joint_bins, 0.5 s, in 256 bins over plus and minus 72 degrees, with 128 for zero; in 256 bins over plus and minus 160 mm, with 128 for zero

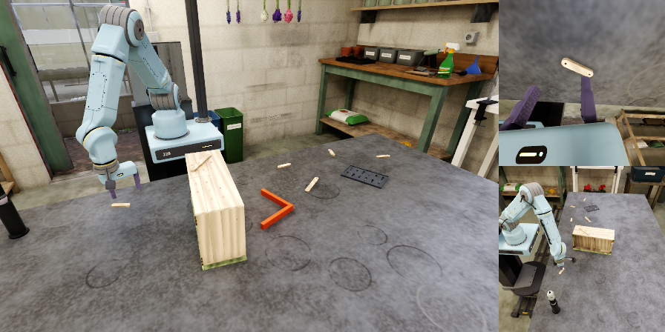R joints 20 43 -15 113 12 32 105, 464 -244 52, -1 -1 -100, 31 -95 0, 68. Torso joints 490. Base. Camera 1273 -123 521, -81 34 -48, 40 92 -2

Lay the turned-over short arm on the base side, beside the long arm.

122 128 113 128 146 135 165 241 128 128 128 128
